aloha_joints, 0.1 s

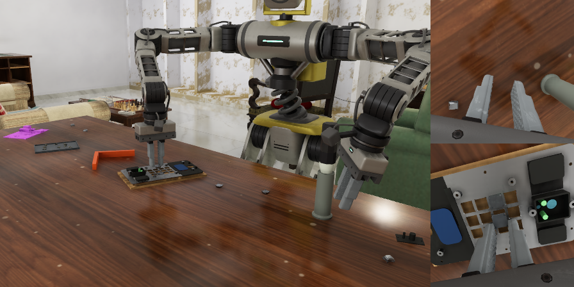R joints 88 33 -115 89 -91 65 -11, 467 -165 801, -1 -1 -100, 93 -38 0, 16. L joints 90 59 -109 63 -65 73 -49, 498 423 866, 1 -26 -97, -73 -66 17, 24. Torso joints 398. Base. Camera 1239 701 1194, -74 -61 -28, -64 77 2
[1.578, 1.037, -1.902, 1.099, -1.141, 1.271, -0.858, 0.22, 1.542, 0.574, -2.006, 1.553, -1.591, 1.131, -0.196, 0.15, 0.398, 0.000, 0.000, 0.000]

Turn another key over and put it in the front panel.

[1.582, 1.054, -1.988, 1.091, -1.251, 1.212, -0.779, 0.22, 1.551, 0.562, -2.047, 1.548, -1.579, 1.093, -0.195, 0.11, 0.399, 0.000, 0.000, 0.000]
